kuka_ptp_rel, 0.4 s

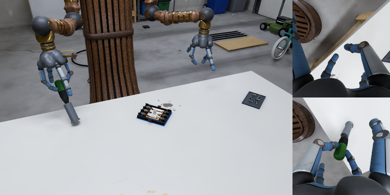R joints 6 6 17 103 5 -102 49, 579 -404 173, 15 6 -99, 33 -95 -1, 28, tips 0 -25 178, 116 0 177, 4 22 178, -115 0 177. L joints -4 0 29 104 0 -104 -115, 490 433 129, 0 0 -100, 0 100 0, 33, tips 0 26 179, 146 0 157, 0 -26 179, -144 0 159. Torso joints 582. Base. Camera 1609 -367 745, -77 31 -56, 36 93 1

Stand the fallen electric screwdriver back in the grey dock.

R: PTP_REL {A1 -1.26, A2 5.11, A3 -1.61, A4 -4.28, A5 -3.88, A6 -2.98, A7 2.03}
R: GRIP(12.8)
R: SET_middle({middle_x -2.7, middle_y 0.0, middle_z 0.9})
L: PTP_REL {A1 0.01, A2 -0.17, A3 0.00, A4 0.24, A5 0.12, A6 -0.03, A7 0.02}
SET_base({forward 0.3, left 0.1, turn_left 0.04})
